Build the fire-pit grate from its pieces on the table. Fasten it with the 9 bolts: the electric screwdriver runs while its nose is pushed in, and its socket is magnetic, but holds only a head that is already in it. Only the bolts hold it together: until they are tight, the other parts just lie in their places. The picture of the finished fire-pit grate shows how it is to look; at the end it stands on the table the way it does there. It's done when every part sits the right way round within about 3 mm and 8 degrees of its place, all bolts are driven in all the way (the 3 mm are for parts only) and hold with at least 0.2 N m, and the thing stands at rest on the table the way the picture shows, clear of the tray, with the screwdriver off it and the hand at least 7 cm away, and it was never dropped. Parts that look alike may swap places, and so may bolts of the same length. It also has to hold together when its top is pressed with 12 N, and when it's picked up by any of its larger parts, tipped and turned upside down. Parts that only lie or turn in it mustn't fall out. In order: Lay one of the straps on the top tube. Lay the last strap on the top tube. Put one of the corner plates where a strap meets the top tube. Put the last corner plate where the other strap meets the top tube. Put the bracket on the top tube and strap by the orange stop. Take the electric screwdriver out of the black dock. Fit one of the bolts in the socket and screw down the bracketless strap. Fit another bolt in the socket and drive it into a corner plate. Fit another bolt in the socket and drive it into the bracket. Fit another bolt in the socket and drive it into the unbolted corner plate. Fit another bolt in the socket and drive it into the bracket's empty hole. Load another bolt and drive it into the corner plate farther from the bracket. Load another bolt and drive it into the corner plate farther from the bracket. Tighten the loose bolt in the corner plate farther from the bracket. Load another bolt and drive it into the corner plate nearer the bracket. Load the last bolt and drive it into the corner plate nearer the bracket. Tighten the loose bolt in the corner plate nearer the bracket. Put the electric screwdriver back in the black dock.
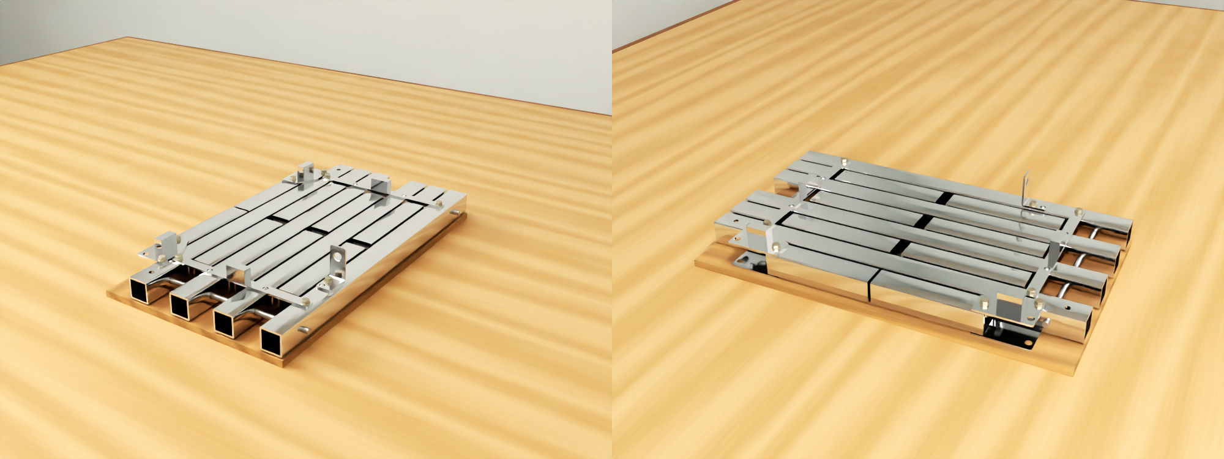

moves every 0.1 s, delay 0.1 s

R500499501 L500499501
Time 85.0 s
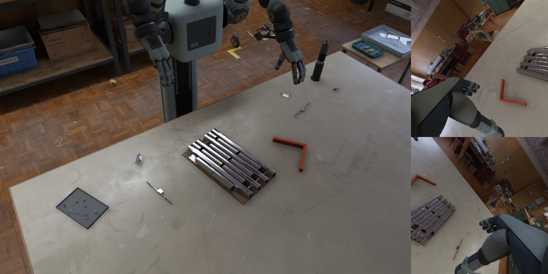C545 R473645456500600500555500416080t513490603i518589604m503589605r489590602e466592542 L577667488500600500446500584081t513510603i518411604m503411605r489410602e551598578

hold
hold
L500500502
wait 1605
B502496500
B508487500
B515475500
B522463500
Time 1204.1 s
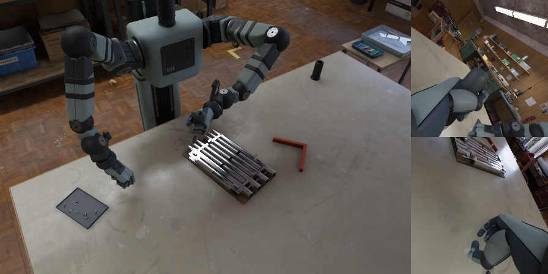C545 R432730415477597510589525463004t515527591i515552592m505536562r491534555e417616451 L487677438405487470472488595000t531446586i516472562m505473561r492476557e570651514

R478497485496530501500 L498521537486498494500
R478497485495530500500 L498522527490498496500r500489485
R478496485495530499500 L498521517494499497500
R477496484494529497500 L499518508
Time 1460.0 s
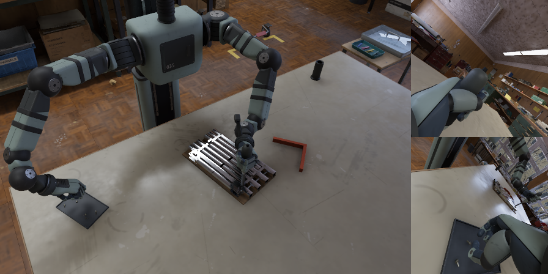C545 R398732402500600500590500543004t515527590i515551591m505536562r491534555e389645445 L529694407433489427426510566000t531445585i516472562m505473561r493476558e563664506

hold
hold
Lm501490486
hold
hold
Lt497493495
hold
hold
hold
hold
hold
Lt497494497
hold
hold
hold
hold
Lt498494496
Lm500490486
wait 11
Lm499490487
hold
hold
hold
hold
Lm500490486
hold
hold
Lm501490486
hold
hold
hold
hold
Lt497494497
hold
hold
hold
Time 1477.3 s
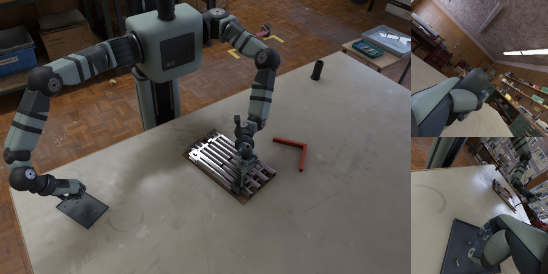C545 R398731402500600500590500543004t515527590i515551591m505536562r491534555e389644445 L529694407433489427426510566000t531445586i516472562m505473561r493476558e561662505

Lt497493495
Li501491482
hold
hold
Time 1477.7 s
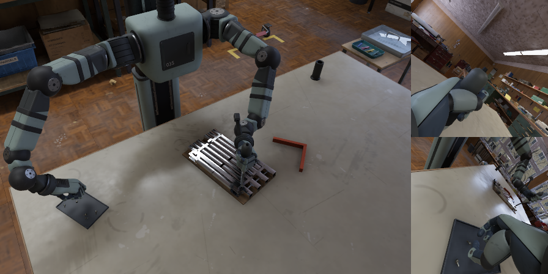C545 R398732402500600500590500543004t515527590i515551591m505536562r491534555e389644444 L528693407433489426426510566000t531445585i516472562m505473561r493476558e561661505

hold
hold
hold
hold
hold
Lt497494497
hold
hold
Li502491482
hold
hold
Lt498493496
hold
hold
hold
hold
hold
hold
hold
Lt498493495
hold
hold
hold
hold
hold
hold
Lr499489484
hold
hold
hold
hold
Lr499489485
hold
hold
hold
hold
Lt497493496
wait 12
Li502491483
hold
hold
hold
hold
Lr499489486
hold
hold
hold
hold
Lt498493496
hold
hold
hold
hold
hold
Lr500489485
hold
hold
hold
hold
hold
hold
hold
hold
Lr499489485
Lt497493495
hold
hold
Li502491482
hold
hold
hold
hold
hold
hold
Lt498494497r498489486
hold
hold
hold
Lt497493496
Lr499489485
hold
hold
hold
Lr500489485
hold
hold
hold
hold
hold
hold
hold
hold
hold
Lt498493495
hold
hold
hold
Lr499489485
Li501491482
hold
Lt497493496
hold
hold
hold
hold
hold
hold
hold
hold
hold
hold
hold
Li502491483
hold
hold
hold
R501502502
R502508502500501500500
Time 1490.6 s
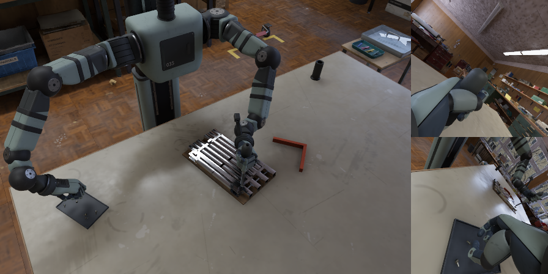C545 R398733403500600500590500543004t515527590i515551591m505536562r491534555e389644444 L528693407433489426426510566000t531445585i516472562m505473561r493476558e561661505

R502512502500502501500
R501513502
R502510502499501500500
R501507502
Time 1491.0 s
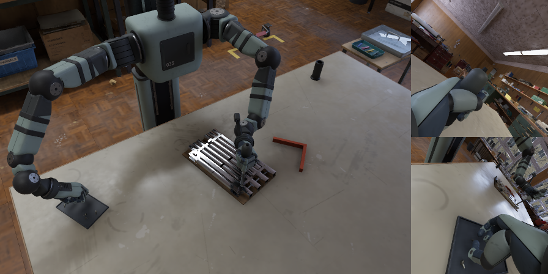C545 R399738403499600500591500542004t515527590i515551591m505536562r491534555e389648443 L528693407433489426426510566000t531445585i516472562m505473561r493476558e561661505

R501504502
hold
hold
Rt500502500i500499501 Lr498489485
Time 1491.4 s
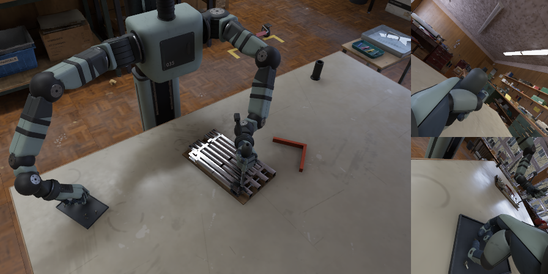C545 R399739403500600500591500541003t515527590i515551591m505536562r491534555e389648443 L529693407433489426426510566000t531445585i516472562m505473561r493476558e561661505

Rt500505500i500496501
hold
Ri500496500 Lr499489485
Rt500503500i500496500
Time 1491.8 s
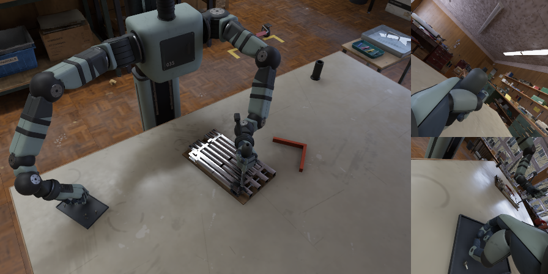C545 R399739403500600500591500541000t515532590i515548591m505536562r491534555e389648443 L529693407433489426426510566000t531445585i516472562m505473561r492476558e561661505

Rt500499500i500499500
Rt500502499i500497499m500501498r500500498
R500498502t501503498i501496498m501500497
R500496502r500500497
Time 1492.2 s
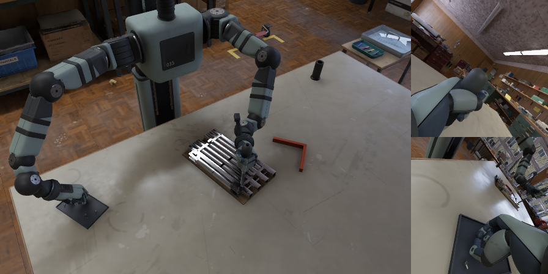C545 R399739403500600500591500541000t515533590i516545590m505536560r491534554e389648443 L528693407433489426426510566000t531445585i516472562m505473561r492476558e561661505

R501494502m500500497 Lr500489485
R501492502t500503499i500497499r500500498
R501491502m500500497r500500498
R501491502r500500498
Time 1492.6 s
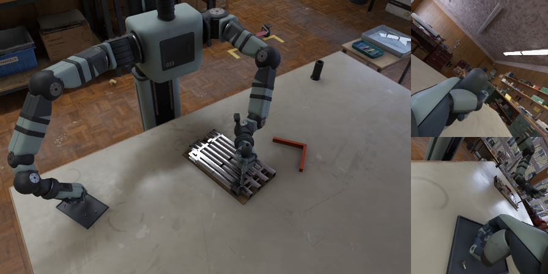C545 R399736403500600500591501541000t515533590i516545591m505536557r491534551e389646444 L528693407433489426426510566000t531445585i516472562m505473561r493476558e561661505

R501494502m500500497r500500498
Rr500501498
Li502491482
R500498502m500501499r500501498
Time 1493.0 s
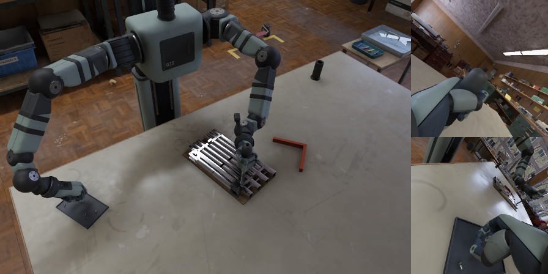C545 R399735403500600500591500541000t515534590i516545591m505537554r491535549e389645444 L528693407433489426426510566000t531445585i516472562m505473561r493476558e561661505

Rm500501499r500501499 Lr499489485
Ri501496498r500501499
hold
hold
hold
